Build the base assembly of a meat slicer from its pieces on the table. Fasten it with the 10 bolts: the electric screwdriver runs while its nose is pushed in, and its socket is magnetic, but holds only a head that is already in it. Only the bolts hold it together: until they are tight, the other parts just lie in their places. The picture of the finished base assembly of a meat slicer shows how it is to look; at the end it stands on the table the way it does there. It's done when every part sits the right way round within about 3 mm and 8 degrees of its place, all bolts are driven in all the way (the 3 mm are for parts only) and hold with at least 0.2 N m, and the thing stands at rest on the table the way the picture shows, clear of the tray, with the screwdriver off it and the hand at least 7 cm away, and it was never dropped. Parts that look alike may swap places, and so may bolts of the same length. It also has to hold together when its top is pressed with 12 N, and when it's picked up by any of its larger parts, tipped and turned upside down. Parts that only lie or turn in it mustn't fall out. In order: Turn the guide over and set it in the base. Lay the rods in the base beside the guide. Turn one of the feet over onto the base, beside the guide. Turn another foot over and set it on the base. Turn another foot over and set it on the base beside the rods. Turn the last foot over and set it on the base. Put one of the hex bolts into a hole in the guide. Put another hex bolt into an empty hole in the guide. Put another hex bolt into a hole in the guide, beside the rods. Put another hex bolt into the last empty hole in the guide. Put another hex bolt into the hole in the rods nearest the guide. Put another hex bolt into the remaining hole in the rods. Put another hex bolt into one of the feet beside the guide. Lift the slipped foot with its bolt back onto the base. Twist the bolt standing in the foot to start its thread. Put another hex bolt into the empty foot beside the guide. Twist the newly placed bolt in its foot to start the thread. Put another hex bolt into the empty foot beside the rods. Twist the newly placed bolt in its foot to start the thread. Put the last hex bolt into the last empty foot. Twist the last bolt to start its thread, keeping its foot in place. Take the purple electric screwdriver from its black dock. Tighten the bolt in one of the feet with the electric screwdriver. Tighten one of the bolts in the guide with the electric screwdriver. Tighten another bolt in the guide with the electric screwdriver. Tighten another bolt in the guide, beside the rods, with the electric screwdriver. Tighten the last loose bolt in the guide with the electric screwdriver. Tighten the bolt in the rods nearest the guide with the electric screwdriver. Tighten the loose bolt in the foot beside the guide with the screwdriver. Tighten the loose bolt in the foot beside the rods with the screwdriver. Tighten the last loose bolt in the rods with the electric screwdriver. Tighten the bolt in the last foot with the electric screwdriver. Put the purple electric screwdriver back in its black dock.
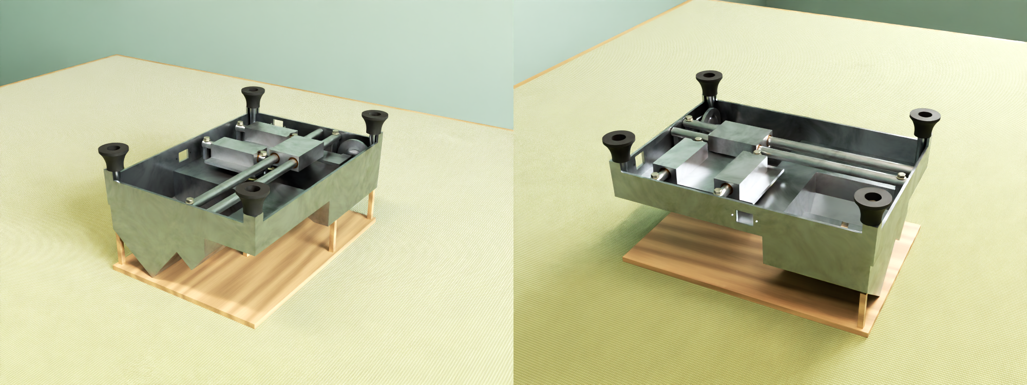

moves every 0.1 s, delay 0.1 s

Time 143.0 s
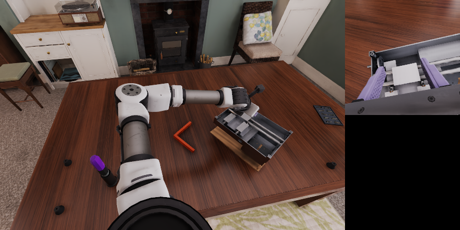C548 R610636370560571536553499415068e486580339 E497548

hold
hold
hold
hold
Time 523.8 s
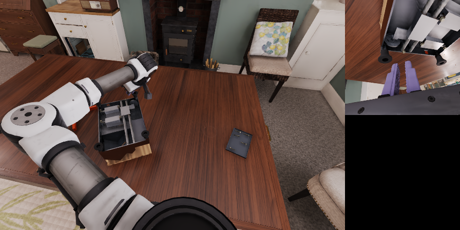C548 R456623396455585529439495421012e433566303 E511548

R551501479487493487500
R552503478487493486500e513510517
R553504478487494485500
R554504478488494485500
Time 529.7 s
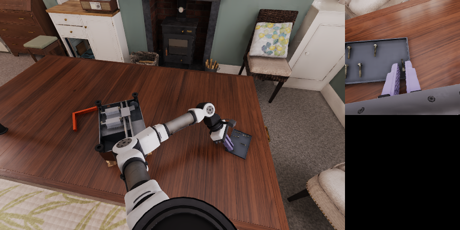C548 R572668350558572462459486410012e465622317 E511548

R501502499
R501502500
R501501500
hold
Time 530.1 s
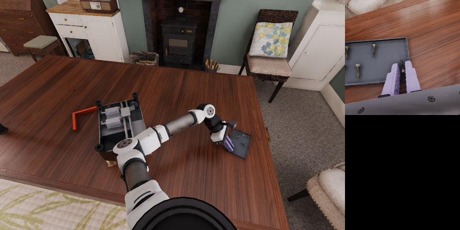C548 R572669350558572462459486410012e465622317 E511548

R500500500500500500488
hold
hold
hold
hold
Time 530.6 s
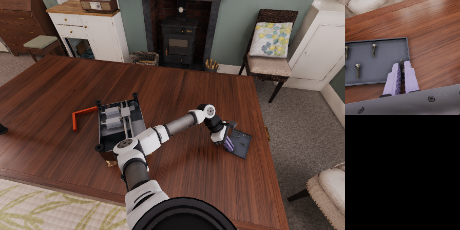C548 R572669350558572462459486410008e465622317 E511548

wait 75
R500498500
R500495500
R496487500500500501500
R491480499501499502500
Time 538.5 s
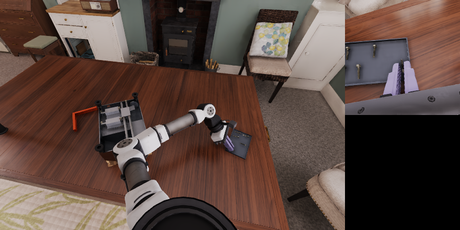C548 R572667349558572462459486410008e465621317 E511548

R483472498502499504500
R474466497503498506500
R468461497503498507500
R465460497503498508500
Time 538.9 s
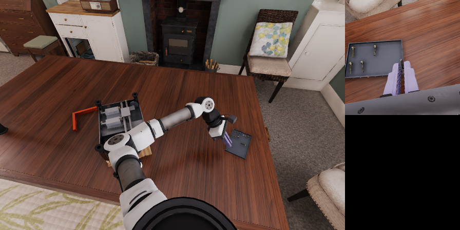C548 R563654349554577466462487408008e455611316 E511548

R465461498503498508500
R466462499503497508500
R466462498503497509500
R465462498504498509500
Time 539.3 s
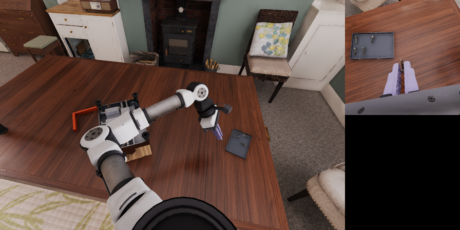C548 R547635348544586473468487406008e445598314 E511548

R461468497504498509500
R456478497504497510500e479477483
R451488497504497512500
R448495496505497513500
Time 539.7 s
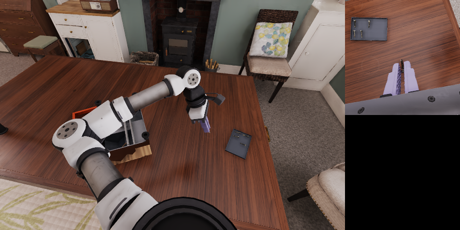C548 R531626346534592480473489404008e436587307 E511548

R446498495505497513500
R445499496505497513500
R445499496505497514500
R445500495505497514500
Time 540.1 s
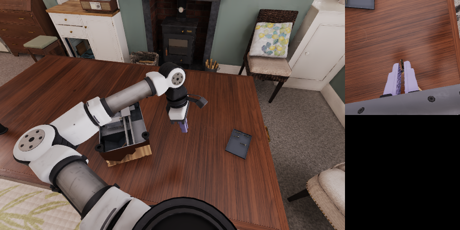C548 R508625344517598488479492402008e426578294 E511548

R445501495505497514500
R444501495505497514500
R444501495504497514500
R444502495504497514500
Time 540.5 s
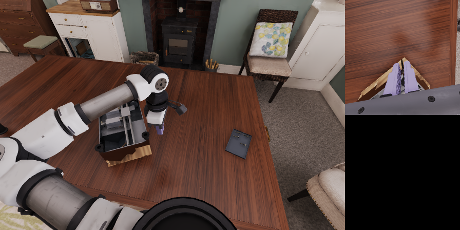C548 R481625342494600497486496401008e420572280 E511548

R446507495504498513500e491494469
R450513495504498512500
R459518496503498510500
R470521497503499508500
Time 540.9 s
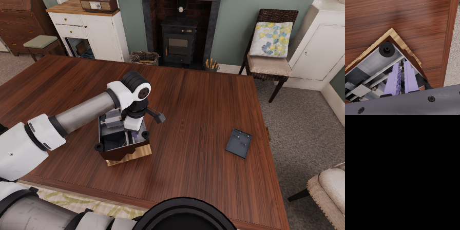C548 R462628340479598501489499401008e417569268 E511548

R483519498502500505500
R493513499
R499506500
hold
